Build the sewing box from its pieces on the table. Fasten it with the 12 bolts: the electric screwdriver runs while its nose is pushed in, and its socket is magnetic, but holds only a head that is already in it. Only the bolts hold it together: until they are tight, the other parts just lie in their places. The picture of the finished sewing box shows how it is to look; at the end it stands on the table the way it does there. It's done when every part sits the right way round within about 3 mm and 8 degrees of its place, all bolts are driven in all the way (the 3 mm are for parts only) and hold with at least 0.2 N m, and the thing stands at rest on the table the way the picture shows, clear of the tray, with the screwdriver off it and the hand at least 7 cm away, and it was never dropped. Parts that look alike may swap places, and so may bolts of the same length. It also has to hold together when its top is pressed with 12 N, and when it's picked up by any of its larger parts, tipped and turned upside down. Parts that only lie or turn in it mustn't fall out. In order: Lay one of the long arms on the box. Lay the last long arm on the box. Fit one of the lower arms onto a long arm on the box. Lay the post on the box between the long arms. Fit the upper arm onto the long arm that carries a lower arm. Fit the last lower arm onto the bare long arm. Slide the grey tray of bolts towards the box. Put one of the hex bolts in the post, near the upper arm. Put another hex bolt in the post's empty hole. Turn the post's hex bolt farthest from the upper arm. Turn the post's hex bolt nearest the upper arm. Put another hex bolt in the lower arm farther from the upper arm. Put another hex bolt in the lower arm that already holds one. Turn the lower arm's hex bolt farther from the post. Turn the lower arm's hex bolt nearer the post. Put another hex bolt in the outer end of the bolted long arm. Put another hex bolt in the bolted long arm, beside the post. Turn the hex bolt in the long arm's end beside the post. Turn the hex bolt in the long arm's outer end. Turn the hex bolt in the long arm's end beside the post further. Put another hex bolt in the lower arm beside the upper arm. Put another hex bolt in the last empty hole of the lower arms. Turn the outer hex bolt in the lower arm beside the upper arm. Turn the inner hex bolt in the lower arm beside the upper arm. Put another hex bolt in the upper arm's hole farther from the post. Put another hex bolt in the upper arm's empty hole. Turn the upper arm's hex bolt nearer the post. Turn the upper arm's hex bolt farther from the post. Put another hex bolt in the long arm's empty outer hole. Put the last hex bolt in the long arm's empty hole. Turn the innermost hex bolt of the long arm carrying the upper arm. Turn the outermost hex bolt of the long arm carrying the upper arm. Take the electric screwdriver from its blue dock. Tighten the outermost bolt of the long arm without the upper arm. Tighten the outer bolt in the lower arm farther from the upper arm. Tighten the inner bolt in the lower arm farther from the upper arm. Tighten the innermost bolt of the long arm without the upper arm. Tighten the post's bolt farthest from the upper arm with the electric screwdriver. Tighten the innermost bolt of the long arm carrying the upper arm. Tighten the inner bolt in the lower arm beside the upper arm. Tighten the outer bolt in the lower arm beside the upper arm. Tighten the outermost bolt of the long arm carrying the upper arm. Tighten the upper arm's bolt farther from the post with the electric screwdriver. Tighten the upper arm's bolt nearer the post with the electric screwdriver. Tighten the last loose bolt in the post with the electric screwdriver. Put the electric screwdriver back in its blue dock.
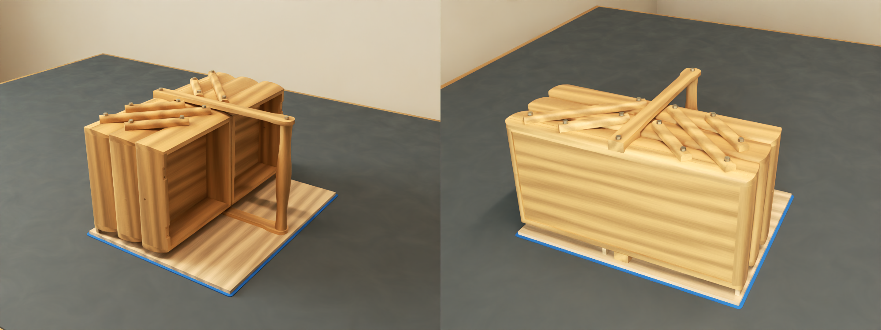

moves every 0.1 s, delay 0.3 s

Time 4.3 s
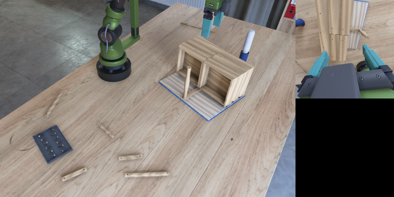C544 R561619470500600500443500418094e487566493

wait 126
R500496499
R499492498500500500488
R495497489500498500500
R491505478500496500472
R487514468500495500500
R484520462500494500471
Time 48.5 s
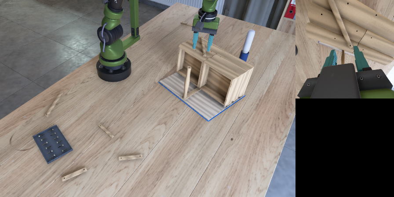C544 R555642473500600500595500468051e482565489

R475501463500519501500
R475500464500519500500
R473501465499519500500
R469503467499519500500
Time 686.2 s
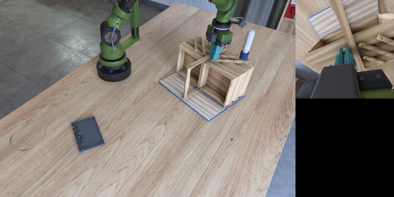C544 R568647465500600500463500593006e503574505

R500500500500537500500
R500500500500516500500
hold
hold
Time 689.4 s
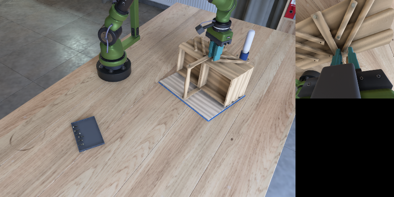C544 R568647465500600500556500417020e497571490

R500500500500449500500
R500500500500449500500
R500500500500463500500
R500500500500484500500
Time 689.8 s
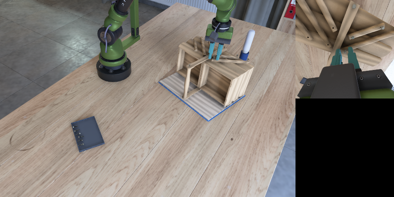C544 R568647466500600500598500480020e496571487

R500500500500497500500
hold
hold
hold
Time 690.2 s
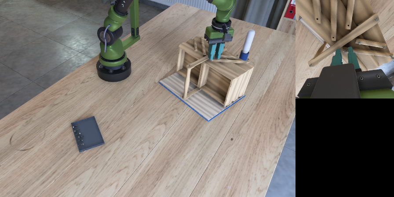C544 R568647465500600500598500522020e495571485

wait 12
R501500501
R501500501500500500480
hold
hold
hold
hold
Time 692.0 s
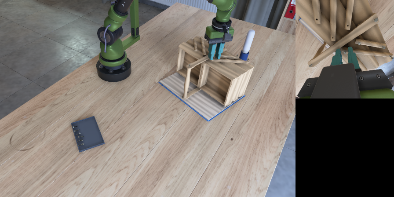C544 R568647466500600500598500522020e495571486

hold
R500500500500507500500
R500500500500527500500
R500501500500545500500
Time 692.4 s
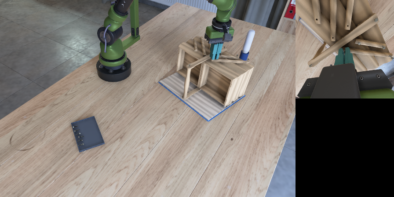C544 R568647466500600500598500522006e495571486

R500501500500553500500
R500501500500555500500
R500501500500556500500
R500501500500555500500
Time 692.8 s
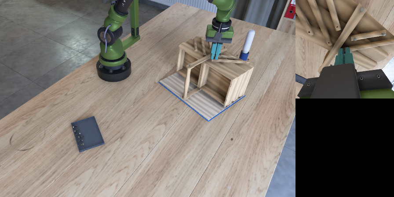C544 R568647466500600500597500476006e495571487

R500501500500555500500
R500501499500555500500e503500510
R499501500500555500500
R499501500500555500500
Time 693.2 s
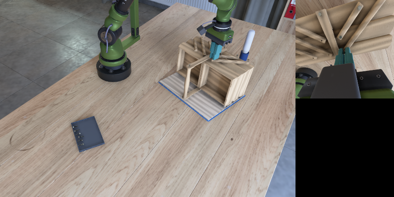C544 R569647466500600500549500413006e496571490

R500500500500555500500
R500500500500555500500
R500500500500555499500
R500499500500555499500
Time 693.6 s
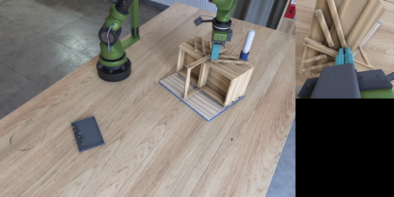C544 R568647466500600500470500404006e498572493

R500499500500555500500
R500499500500555500500
R500500500500555500500
R500500500500549499500
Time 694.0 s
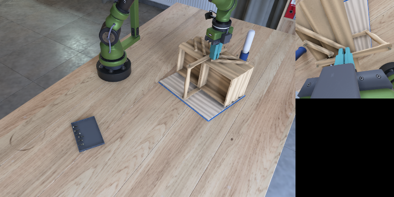C544 R568647466500600500410500456006e499572496

R500500500500529500500
hold
hold
hold
